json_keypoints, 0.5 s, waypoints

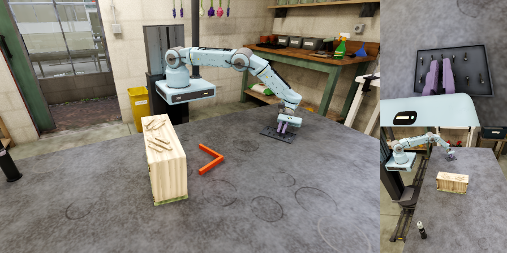R 667 287 24, 44 -70 -56, -85 -53 0, 10. Base. Camera 1268 -449 521, -81 35 -48, 41 91 -2
{"arm": {"points": [613.7, 371.0, 90.8, 679.6, 294.7, 24.0, 654.0, 278.6, 24.0]}, "base": [0.0, 0.0, 0.000]}

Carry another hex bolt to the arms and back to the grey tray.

{"arm": {"points": [618.5, 362.9, 82.0, 684.2, 286.4, 15.3, 658.6, 270.3, 15.3]}, "base": [0.0, -0.4, 0.000]}
